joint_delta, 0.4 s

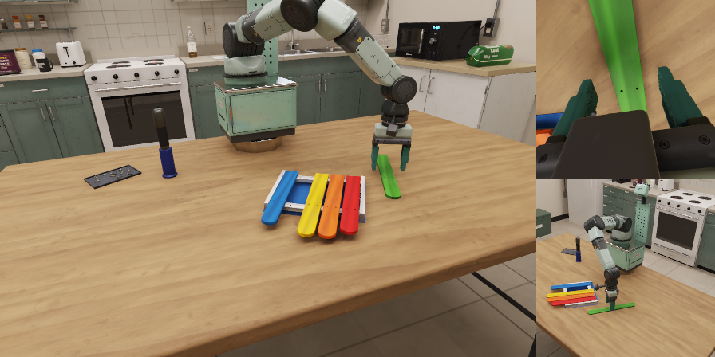R joints -8 71 43 89 -65 47 -71, 438 272 36, 2 -1 -100, 50 87 0, 71. Camera 1168 -337 431, -86 28 -43, 32 95 -4

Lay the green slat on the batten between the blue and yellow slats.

R497522495488499489494494
